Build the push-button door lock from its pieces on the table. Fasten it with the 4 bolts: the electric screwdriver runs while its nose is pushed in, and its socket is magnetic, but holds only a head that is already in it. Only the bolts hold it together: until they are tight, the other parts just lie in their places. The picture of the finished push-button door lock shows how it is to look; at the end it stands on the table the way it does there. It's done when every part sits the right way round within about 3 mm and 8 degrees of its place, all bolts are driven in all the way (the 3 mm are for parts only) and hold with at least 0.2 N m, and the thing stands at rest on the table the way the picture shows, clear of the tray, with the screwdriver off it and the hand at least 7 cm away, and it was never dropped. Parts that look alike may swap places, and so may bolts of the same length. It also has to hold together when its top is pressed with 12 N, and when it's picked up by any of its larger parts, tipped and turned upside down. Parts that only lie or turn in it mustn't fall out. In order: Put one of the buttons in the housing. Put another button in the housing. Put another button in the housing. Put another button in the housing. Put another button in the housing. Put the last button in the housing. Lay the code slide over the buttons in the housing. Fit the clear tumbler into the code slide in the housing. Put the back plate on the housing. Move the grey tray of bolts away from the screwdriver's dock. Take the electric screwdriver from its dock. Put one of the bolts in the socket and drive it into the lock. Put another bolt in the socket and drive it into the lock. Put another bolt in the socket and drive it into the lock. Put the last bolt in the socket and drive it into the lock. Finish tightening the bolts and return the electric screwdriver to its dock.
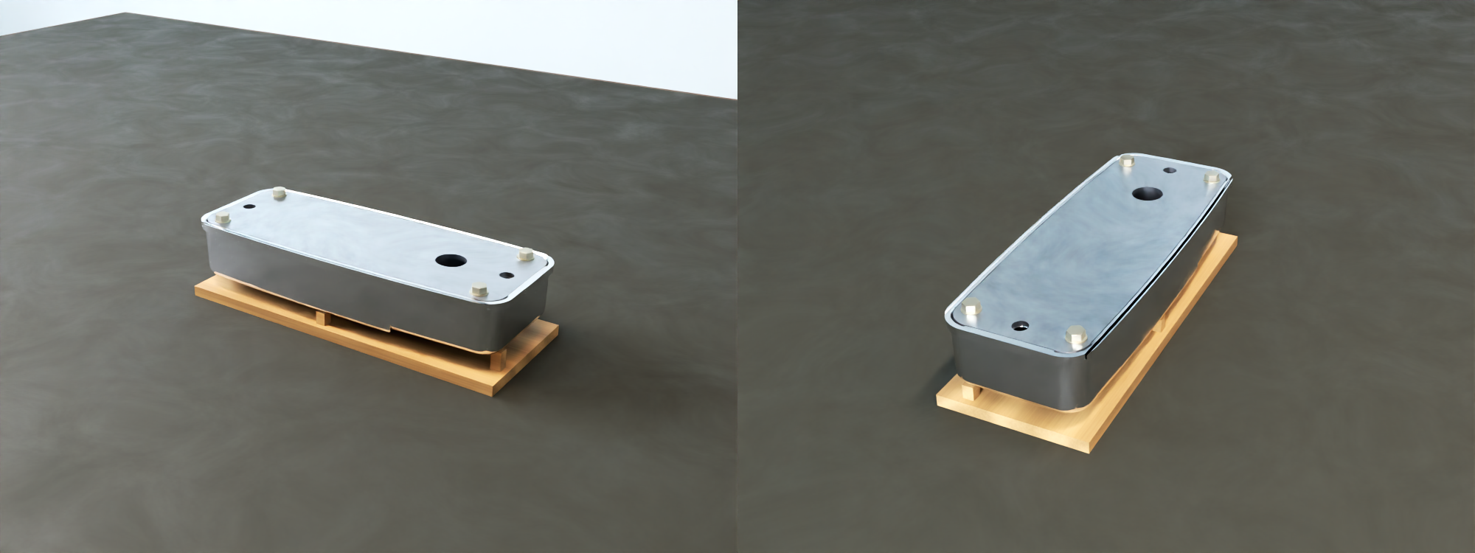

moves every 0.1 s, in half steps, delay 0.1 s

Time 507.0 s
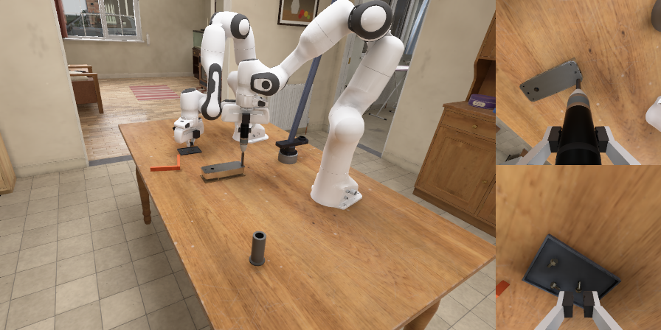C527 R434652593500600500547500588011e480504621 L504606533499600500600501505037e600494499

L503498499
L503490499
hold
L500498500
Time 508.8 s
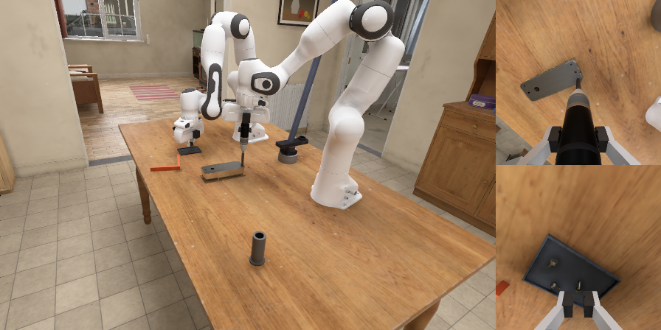C527 R434652593500600500547500588011e480504621 L505605533499600500600501505037e601494499

L500512500
L500510500
hold
hold
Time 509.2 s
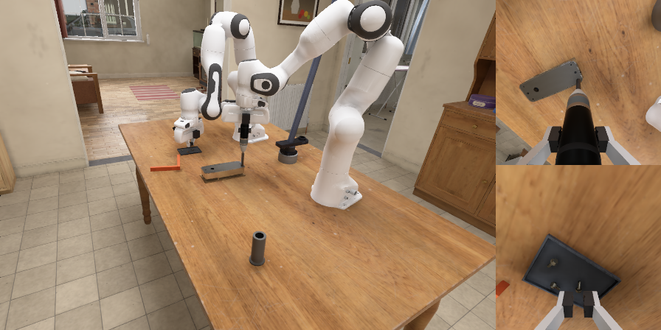C527 R434652593500600500547500588011e480504621 L504606533499600500600501505037e600494499

L501500498
L501492498
hold
L502500501
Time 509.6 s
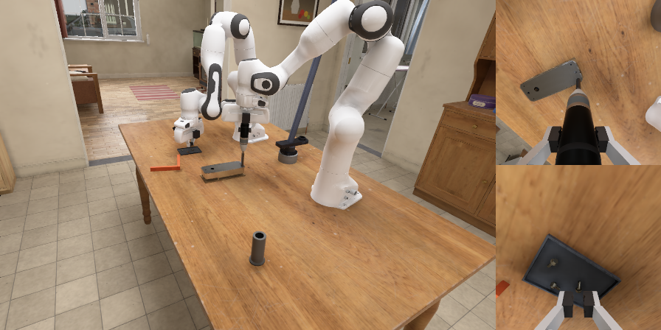C527 R434652593500600500547500588011e480504621 L504605533499600500600501505037e601494499

hold
L500500500
hold
hold
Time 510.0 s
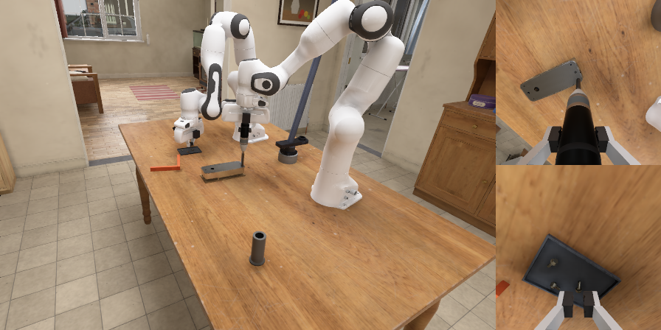C527 R434652593500600500547500588011e480504621 L505605533499600500600501505037e601494499

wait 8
L500498500
L500490500
L500478500
L497466501
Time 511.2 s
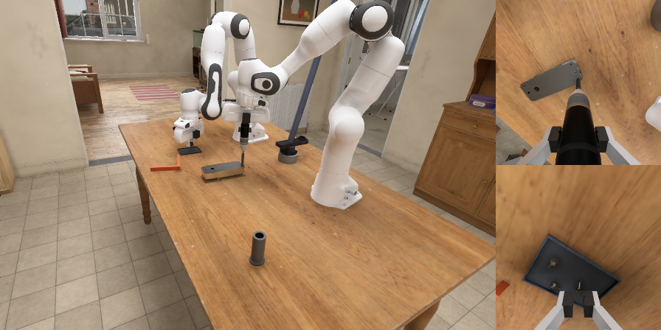C527 R434652593500600500547500588011e480504621 L505604533499600500600501505037e601494499

L497468501
L500480500
hold
hold
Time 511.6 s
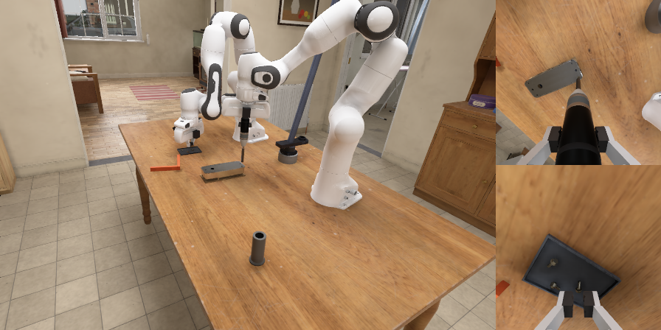C527 R434652593500600500547500588011e480504621 L504599533499600500600501505037e605494498

hold
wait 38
R500504500500502500500
R502518501500510500500
R503530503500514500500
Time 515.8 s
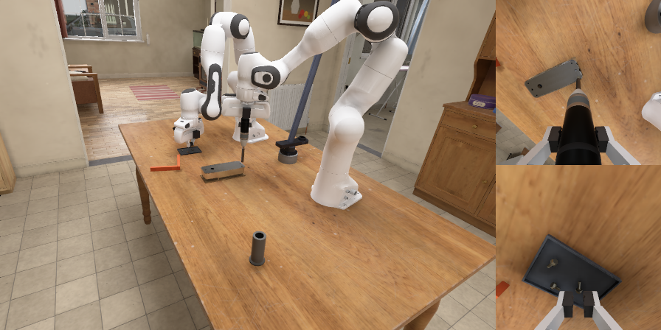C527 R434652593500600500548500588011e479504621 L504599533499600500600501505037e605494498

R503528503502510501500
R500518500
R498508499
R500504500500502500500
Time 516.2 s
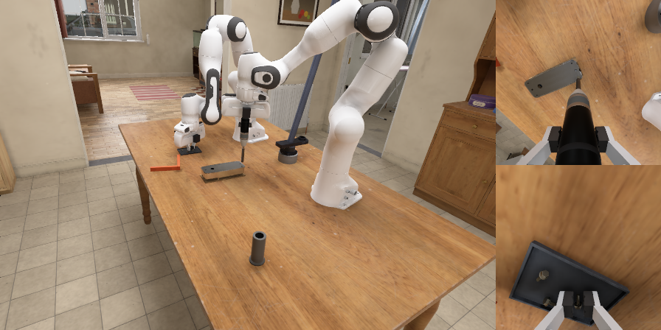C527 R435657593500600500553500585011e476508617 L504599533499600500600501505037e605494498

hold
hold
R500500500500500500497
hold
hold
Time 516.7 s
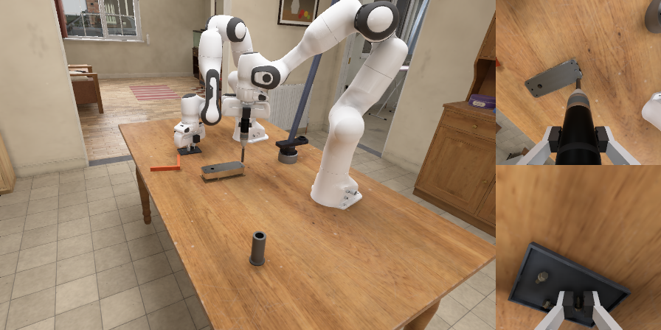C527 R435658593500600500554500584011e475508616 L504600533499600500600501505037e605494498

hold
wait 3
R503500499
hold
R503500497
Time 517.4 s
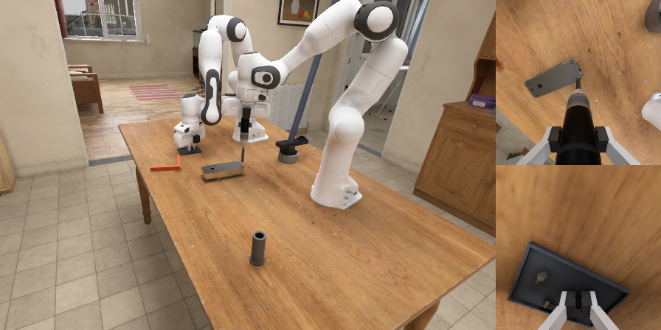C527 R435658593500600500554500584006e475508616 L504600533499600500600501505037e605494498

R503498497
hold
R500500500
hold
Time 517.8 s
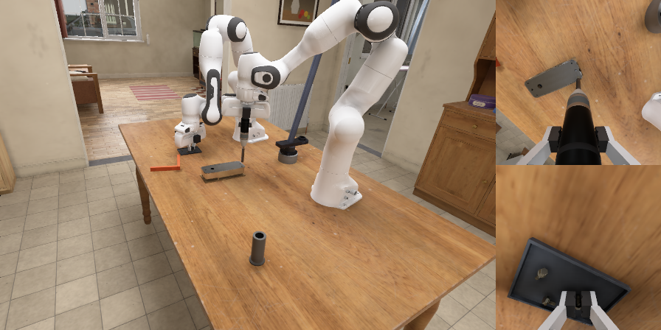C527 R435657593500600500554500584006e476508616 L504600533499600500600501505037e605494498

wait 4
R500500500500500500494
hold
hold
hold
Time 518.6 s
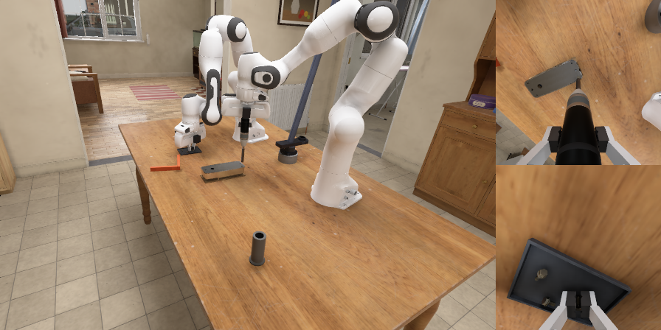C527 R435658593500600500554500584003e475508616 L504600533499600500600501505037e605494498

hold
hold
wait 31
R500492500
R499480497498500499500
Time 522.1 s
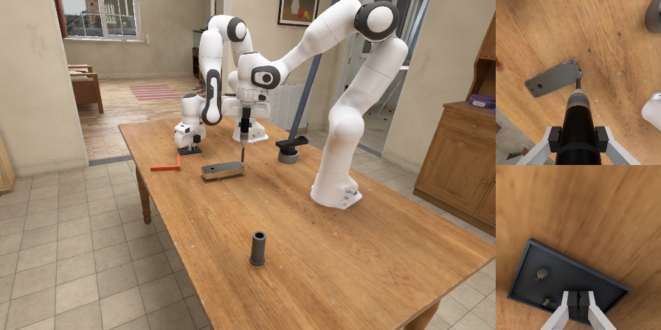C527 R435658593500600500554500584002e475508616 L504600533499600500600501505037e605494498

R499466487494502498500
R499456476490504494500
R505452457483506489500
R511454442476510484500
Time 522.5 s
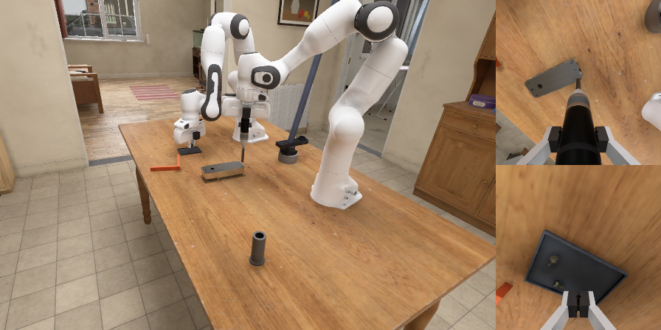C527 R435651590501600496555502583002e480504621 L504600533499600500600501505037e605494498

R527458431470512479500
R543462429463514474500
R554468427459516468500 L486490503500494500500
R560474428455518462500 L468478504500484500500
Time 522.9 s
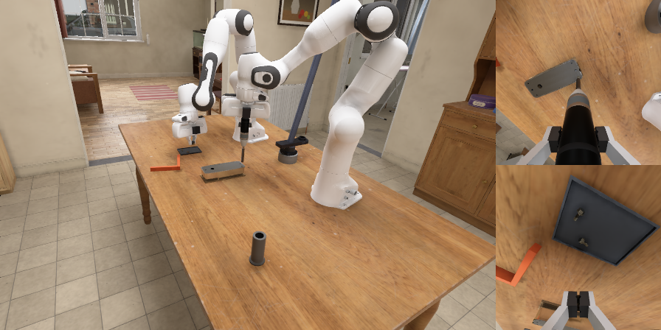C527 R441642577514596475563511577002e483500628 L504600533499600500600501505037e605494498

R560476428454518459500 L447464508500476500500
R557476426453516457500 L431450510500470500500
R548478427452514454500 L419442512500464500500
R543478429451514451500e461520479 L413440511499462502500
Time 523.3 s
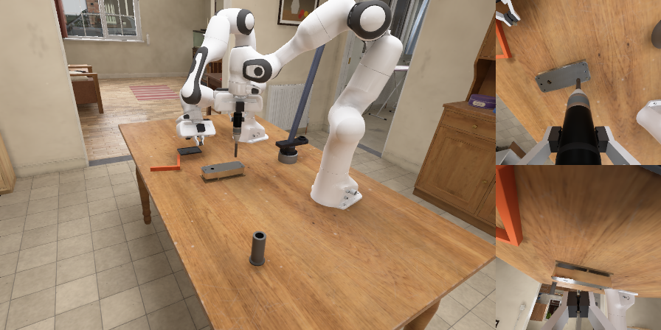C527 R453637561533576444576514563002e483500629 L494593534500600499598500521037e598494500

R535478437453512452500 L414446514499460502500
R529478445458510456500 L415454517502456501500
R522482457464508461500 L421468523502456501500
R517486470470506468500 L433486526500460500500
